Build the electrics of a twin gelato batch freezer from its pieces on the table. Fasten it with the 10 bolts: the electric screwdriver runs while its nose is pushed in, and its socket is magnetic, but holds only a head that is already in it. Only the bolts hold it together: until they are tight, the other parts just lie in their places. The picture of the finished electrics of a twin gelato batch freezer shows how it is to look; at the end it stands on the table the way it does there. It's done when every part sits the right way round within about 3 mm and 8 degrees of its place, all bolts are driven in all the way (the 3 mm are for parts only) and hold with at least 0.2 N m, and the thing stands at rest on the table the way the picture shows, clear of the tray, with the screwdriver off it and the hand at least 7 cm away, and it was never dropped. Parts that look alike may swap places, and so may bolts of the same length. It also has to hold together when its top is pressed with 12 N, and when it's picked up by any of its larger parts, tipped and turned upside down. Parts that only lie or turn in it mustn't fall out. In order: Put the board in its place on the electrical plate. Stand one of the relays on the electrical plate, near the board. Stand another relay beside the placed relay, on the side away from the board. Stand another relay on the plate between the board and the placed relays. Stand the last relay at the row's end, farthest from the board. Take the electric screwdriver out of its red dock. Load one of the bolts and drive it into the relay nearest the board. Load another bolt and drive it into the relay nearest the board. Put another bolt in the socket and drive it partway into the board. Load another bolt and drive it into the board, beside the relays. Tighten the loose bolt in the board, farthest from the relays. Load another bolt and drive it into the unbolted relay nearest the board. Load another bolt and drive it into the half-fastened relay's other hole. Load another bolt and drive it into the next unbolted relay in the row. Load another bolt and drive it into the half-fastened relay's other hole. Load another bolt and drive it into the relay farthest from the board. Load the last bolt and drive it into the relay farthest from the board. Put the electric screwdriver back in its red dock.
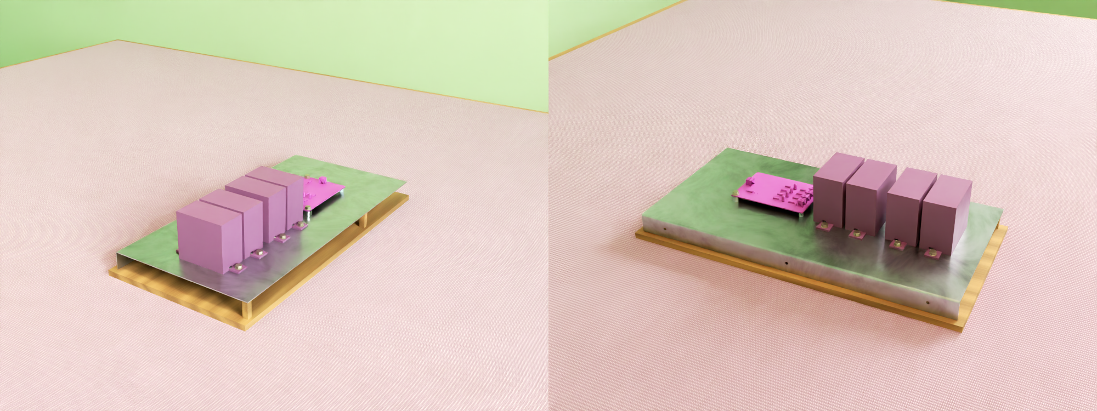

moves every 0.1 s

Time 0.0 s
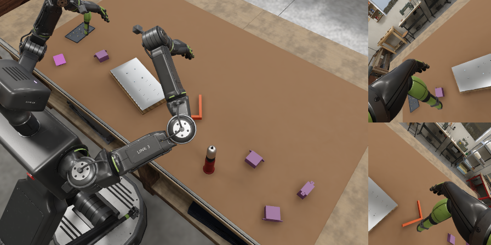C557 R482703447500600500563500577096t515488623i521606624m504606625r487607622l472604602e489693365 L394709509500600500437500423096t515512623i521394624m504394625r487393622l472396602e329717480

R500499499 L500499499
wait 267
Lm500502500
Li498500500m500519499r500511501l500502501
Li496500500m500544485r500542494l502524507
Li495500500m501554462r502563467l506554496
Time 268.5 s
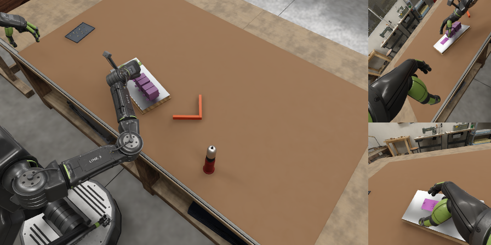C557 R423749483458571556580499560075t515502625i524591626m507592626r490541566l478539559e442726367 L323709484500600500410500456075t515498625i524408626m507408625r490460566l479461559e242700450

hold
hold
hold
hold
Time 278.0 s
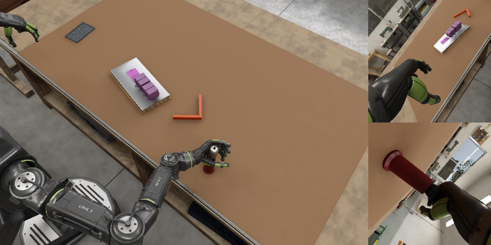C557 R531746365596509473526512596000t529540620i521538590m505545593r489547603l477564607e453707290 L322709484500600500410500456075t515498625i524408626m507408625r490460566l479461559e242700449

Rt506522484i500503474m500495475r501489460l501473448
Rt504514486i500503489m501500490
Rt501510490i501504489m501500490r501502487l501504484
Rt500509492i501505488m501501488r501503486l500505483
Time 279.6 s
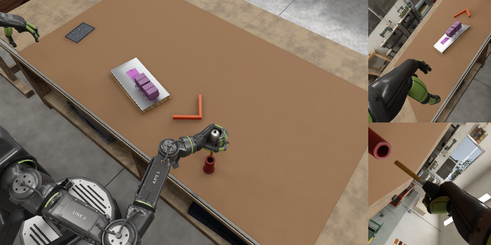C557 R532717364596509473526512596000t535562604i519536574m505537574r491532570l479531568e451703285 L323709484500600500410500456075t515498625i524408626m507408625r490460566l479461559e242700449

Rt498511493i501507483m501504479r500508479l501509478
Ri501507482
Rt498512492r500508479
R499498500l500509478
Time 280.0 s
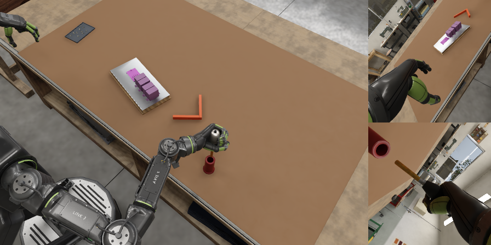C557 R532717364596509473526512596000t535563603i520536573m506537574r491532570l479530567e451703285 L323709484500600500410500456075t515498625i524408626m507408625r490460566l479461559e242700449

Ri501507482m500504478r500508478
Rt498512492
Rl500509477
Ri501507481m501505478r499508478
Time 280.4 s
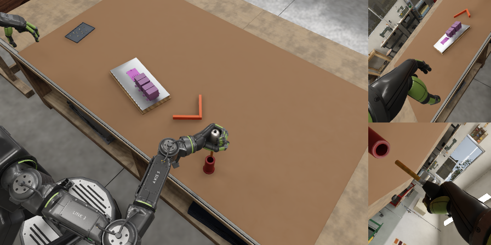C557 R532717364596509473526512596000t535563603i520536573m505536573r491531569l479530567e451703285 L323709484500600500410500456075t515498625i524408626m507408625r490460566l479461559e242700449

Rr499508477
hold
hold
Ri500507481
hold
hold
Rm500505477
Rl501510477
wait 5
Rt497511493
Rl500510478
hold
Ri501507480
Rr500509478
hold
hold
Rl499510478
hold
hold
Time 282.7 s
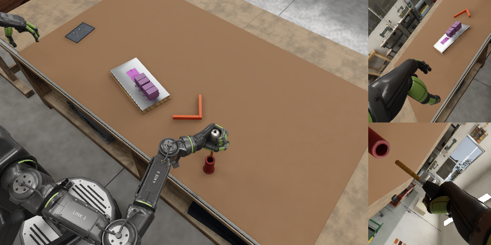C557 R532717364596509473526512596000t535563603i520535572m505536573r491530569l479529566e451703285 L323709484500600500410500456075t515498625i524408626m507408625r490460566l479461559e242700449

hold
hold
Rt497511494
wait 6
Rt497512492i500507480l500510479
hold
B501505500
B504513500
R498497502500500501500r499509477 B507522500
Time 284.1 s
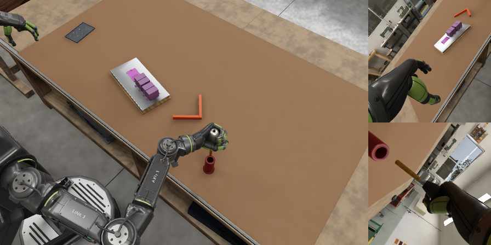C557 R531717365596509473526512596000t535563604i519535572m505536573r491530569l480529566e449703287 L322708485499600500410500456075t515498625i524408626m507408625r490460566l479461559e240700451

Rl499510479 B510530500
B513538500
B515546500
B517552500
